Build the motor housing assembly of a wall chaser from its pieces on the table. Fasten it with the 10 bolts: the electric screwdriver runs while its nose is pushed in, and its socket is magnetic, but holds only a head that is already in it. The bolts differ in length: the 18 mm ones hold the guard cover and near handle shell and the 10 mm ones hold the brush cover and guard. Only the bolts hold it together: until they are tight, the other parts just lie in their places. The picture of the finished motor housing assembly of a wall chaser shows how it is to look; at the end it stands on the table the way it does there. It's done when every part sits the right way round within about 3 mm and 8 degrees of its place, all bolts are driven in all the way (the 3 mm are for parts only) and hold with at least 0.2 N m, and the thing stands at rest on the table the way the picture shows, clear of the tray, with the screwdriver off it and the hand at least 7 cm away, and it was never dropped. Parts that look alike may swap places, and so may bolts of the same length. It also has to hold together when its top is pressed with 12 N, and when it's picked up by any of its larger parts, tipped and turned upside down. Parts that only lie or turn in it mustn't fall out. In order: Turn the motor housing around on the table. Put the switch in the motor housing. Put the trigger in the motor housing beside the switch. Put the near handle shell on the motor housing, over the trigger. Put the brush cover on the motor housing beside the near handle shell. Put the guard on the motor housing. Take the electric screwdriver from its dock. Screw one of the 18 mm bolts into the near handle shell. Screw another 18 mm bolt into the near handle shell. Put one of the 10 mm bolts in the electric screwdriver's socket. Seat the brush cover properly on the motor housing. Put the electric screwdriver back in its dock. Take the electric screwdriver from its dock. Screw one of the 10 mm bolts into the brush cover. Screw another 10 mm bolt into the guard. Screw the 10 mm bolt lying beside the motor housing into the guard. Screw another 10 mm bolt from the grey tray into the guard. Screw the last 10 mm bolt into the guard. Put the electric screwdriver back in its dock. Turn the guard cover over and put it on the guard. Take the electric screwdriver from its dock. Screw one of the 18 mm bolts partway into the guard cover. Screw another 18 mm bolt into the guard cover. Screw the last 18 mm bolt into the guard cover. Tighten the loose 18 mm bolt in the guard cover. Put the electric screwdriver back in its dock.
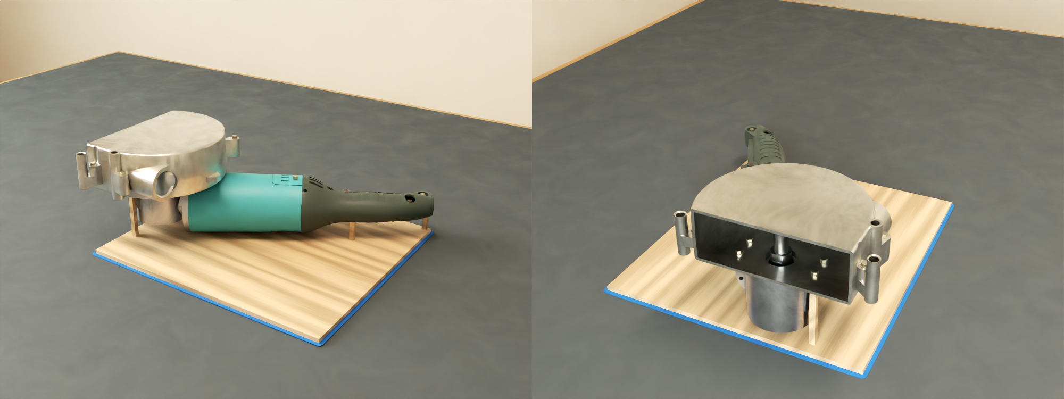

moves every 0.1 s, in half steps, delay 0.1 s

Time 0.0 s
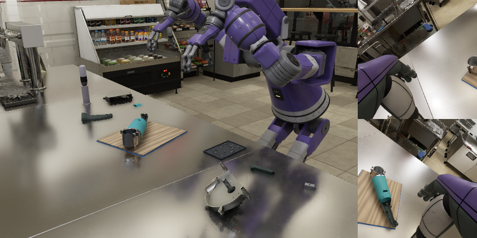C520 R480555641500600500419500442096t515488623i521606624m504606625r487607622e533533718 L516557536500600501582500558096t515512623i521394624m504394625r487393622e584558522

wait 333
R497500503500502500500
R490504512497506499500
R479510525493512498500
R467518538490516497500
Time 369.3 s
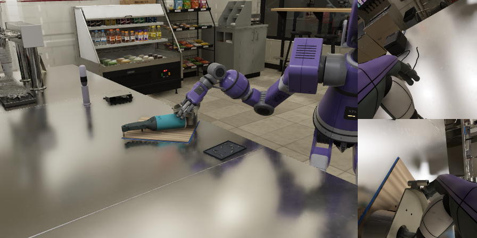C520 R506621605450579537453511413096t515488623i523605624m506606626r490540566e598619621 L672579427499600500556500583080t515501624i524406626m507405625r490460566e749569461

hold
Ri501500500
Ri501501500
hold
hold
Ri500499500
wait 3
Ri500499500
Ri500497501
Ri499496501
Ri499496501
Ri499496501
Ri500497501
Ri500497501
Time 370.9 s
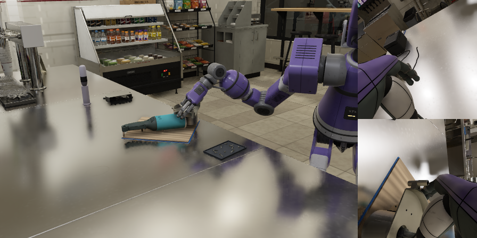C520 R506621605450579537453511413096t515488623i523599626m506606626r490540566e598619621 L672579427499600500556500583080t515501624i524406626m507405625r490460566e749569461

Ri500496501
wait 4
Ri501498501
hold
Ri501499500
Ri500499500
Ri500500499
Ri500501500
Ri500499500
Ri499500500
Ri500499500
hold
hold
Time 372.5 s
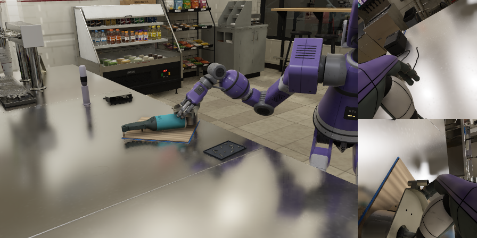C520 R506621605450579537453511413096t515488623i523597626m506606626r490540566e598619621 L672579427499600500556500583080t515501624i524406626m507405625r490460566e749569461

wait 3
Ri500499500
hold
hold
Ri500499501
hold
Ri500498501
hold
Ri500498500
Ri500499500
Ri500501499
hold
hold
Ri500499501
Ri500498501
Ri500499500
hold
Ri500501500
Ri500501500
Ri500499500
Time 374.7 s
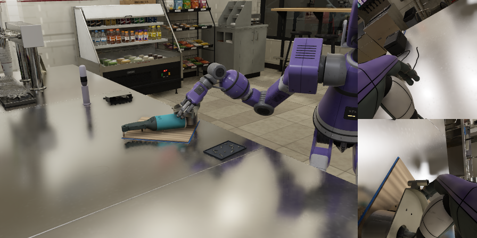C520 R506621605450579537453511413096t515488623i523597626m506606626r490540566e598619621 L672579427499600500556500583080t515501624i524406626m507405625r490460566e749569461

Ri500499500
hold
Ri500499500
hold
Ri500499501
R502496499i500498501
R504478501i500499500
R504456501i500500499
R508434497
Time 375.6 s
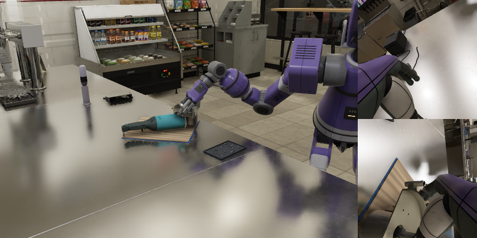C520 R507616605450578537453511413096t515488623i523598626m506606626r490540566e597617623 L672579427499600500556500583080t515501624i524406626m507405625r490460566e749569461

R509422495i500499500e464468511
R506426498i500504500
R501444502i501507499
R499470503i501507498
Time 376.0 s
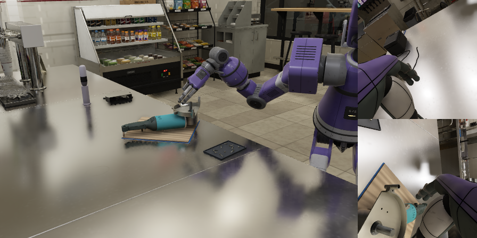C520 R508603604450578537453511413096t515488623i523601626m506606626r490540566e591612624 L672579427499600500556500583080t515501624i524406626m507405625r490460566e749569461

hold
hold
Ri500503499
hold
hold
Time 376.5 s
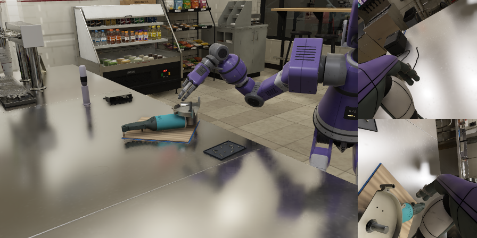C520 R508600604450579537453511413096t515488623i524603625m506606626r490540566e589610625 L672579427499600500556500583080t515501624i524406626m507405625r490460566e749569461

hold
B500500496
B500500485
B500500470
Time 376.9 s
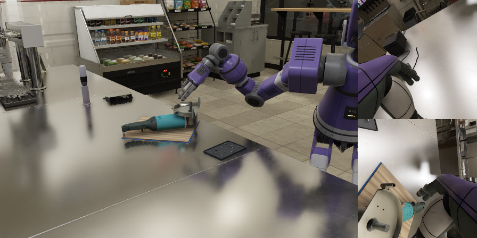C520 R508600606451579537452511413096t515487623i524605624m506606626r490540566e589610625 L670579427499600500557500582080t515501624i524406626m507405625r490460566e749569461

B500500456
B500500445
B500500435
B500500429
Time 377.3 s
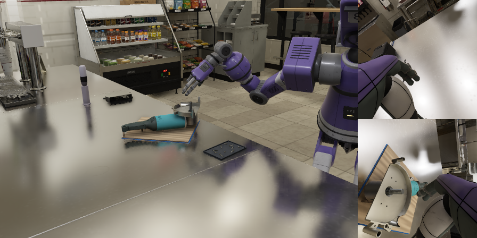C520 R516600629456579544440511421096t515487623i524605624m506606626r490540566e597610635 L650579429499600500568500573080t515501624i524406626m507405625r490460566e735569453

B500500430
B500500431
B500500435
B500500443
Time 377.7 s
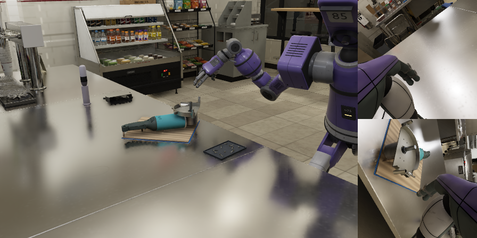C520 R533600661467579552424511435096t515487623i524605624m506606626r490540566e613610649 L621579436499600500582500557080t515501624i524406626m507405625r490460566e709569441

R499500498 B500500453
B500500466
B500500479
hold
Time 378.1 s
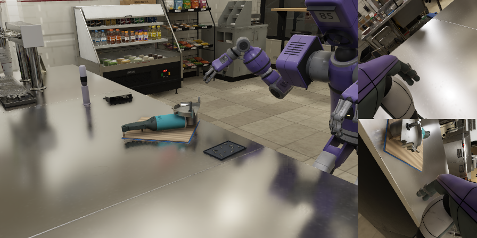C520 R546600678474579556416511446096t515487623i524605624m506606626r490540566e627610657 L604579444499600500589500545080t515501624i524406626m507405625r490460566e689569437

B500499500
B500497501
B500494500
B500492500
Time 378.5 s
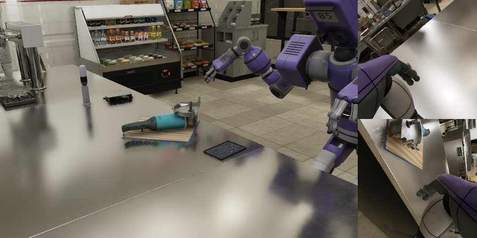C520 R546600679474579556416511446096t515487623i524605624m506606626r490540566e627610659 L604579445499600500589500545080t515501624i524406626m507405625r490460566e688569438

B500491500
B500489500
B500487500
B500485499
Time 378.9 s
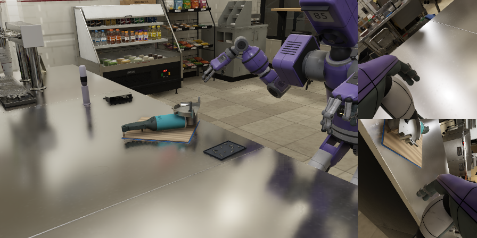C520 R543600683474578556416511446096t515487623i524605624m506606626r490540566e624610662 L601579449499600500589500545080t515501624i524406626m507405625r490460566e685569442

B500484499
B500482500
B500480500
B500478500
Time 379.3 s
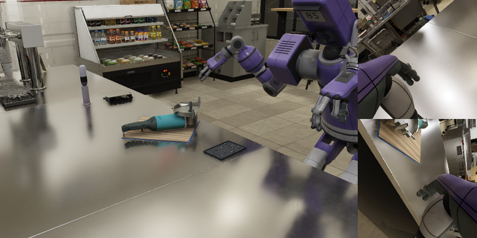C520 R538600689474578556416511446096t515487623i524605624m506606626r490540566e619610669 L596579455499600500589500545080t515501624i524406626m507405625r490460566e680569448

B500477500
B500475500
B500474500
B500473500
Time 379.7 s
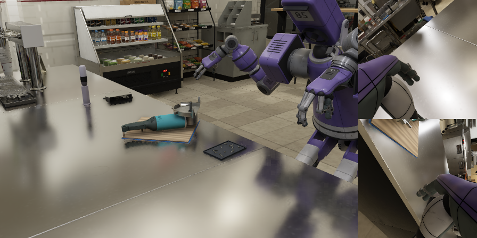C520 R532600698474579556416511446096t515487623i524605624m506606626r490540566e613610677 L590579464499600500589500545080t515501624i524406626m507405625r490460566e674569456

B500471500
B500469499
B500468499
B500468500
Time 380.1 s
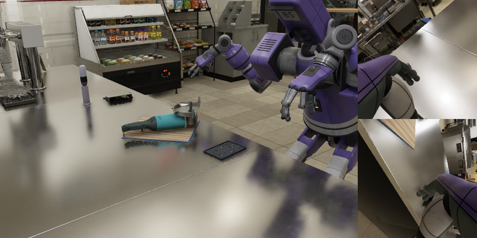C520 R524600709474579556416511446096t515487623i524605624m506606626r490540566e605610688 L581579475499600500589500545080t515501624i524406626m507405625r490460566e666569467

B500466500
B500466500
B500464500
B500463500
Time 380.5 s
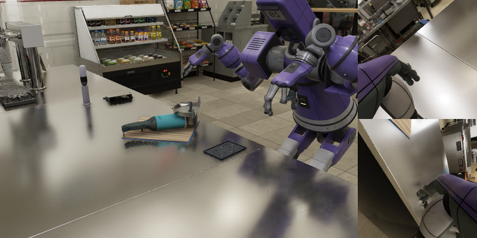C520 R516600719474579556416511446096t515487623i524605624m506606626r490540566e598610697 L574579485499600500589500545080t515501624i524406626m507405625r490460566e659569476

B501463499
B501462499
R500500500 B500461500
B500461500
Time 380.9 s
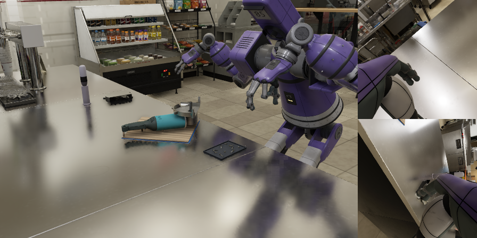C520 R505600734474579556416511446096t515487623i524605624m506606626r490540566e585610713 L562579500499600500589500545080t515501624i524406626m507405625r490460566e646569492

B500461500
B500460500
B500459500
B500460499
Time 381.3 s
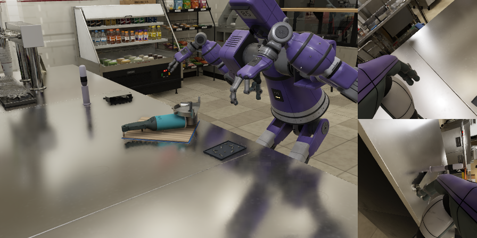C520 R494600748474579556416511447096t515487623i524605624m506606626r490540566e575610727 L551579514499600500589500545080t515501624i524406626m507405625r490460566e636569506

B500459499
B500460500
B500459500
B500460500
